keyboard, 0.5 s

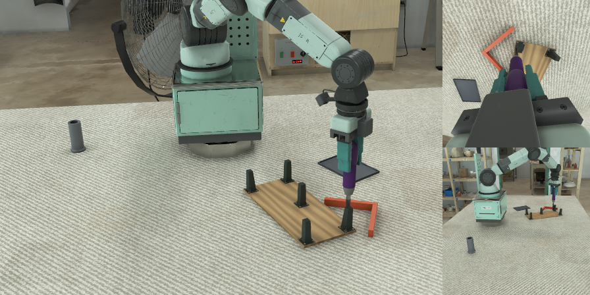R 263 666 1319, 1 100 0, -67 1 -75, 35. Camera 840, -2 42 91, 100 4 0

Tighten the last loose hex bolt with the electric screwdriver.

> d2 f1 s1 x35
